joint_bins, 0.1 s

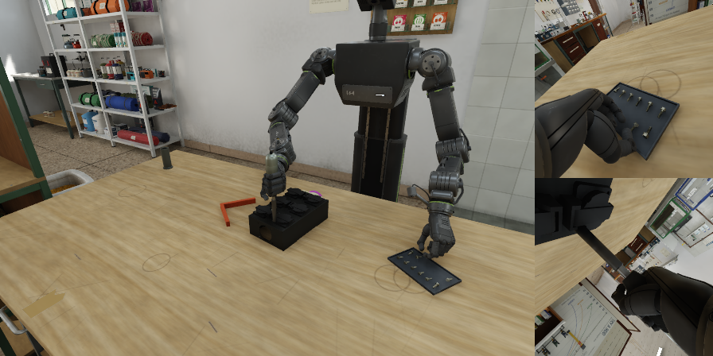R joints 51 13 -58 60 -18 -16 -27, 752 -51 187, 96 -25 -10, 24 96 -16, 0, tips 31 55 86, 16 28 62, 5 26 63, -7 23 60, -18 22 59. L joints 8 22 1 87 15 -55 41, 553 341 16, 19 -28 -94, -82 -57 1, 4, tips 15 -28 90, 15 -52 91, 5 -37 62, -8 -34 56, -18 -33 50. Torso joints 752. Base. Camera 1338 426 577, -72 -55 -42, -59 81 -5

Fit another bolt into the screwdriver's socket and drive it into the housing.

128 128 128 128 128 128 128 0 128 128 128 128 128 128 128 128 128 128 128 128 128 128 128 128 126 128 127 125 130 130 13 128 128 128 128 128 128 128 128 128 128 128 128 128 128 128 128 128 128 128
